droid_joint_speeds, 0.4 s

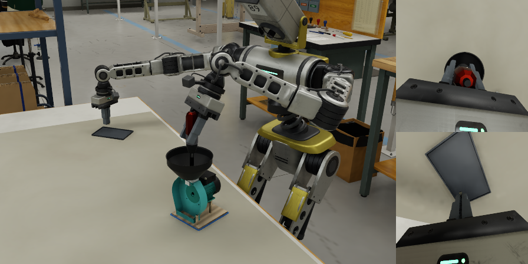R joints 38 73 -33 52 75 -87 48, 369 -651 45, -1 0 -100, 97 25 -1, 3. L joints 90 30 -68 89 70 -90 40, 571 110 271, 46 -12 -88, -27 -96 0, 30. Torso joints 351. Base. Camera 1278 920 724, -62 -68 -38, -74 67 1

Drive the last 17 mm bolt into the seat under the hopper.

[0.00, 0.00, 0.00, 0.00, 0.00, 0.00, 0.00, 0.95, 0.00, 0.00, 0.00, 0.00, 0.00, 0.00, 0.00, 1.00, 0.000, 0.000, 0.000, 0.000]
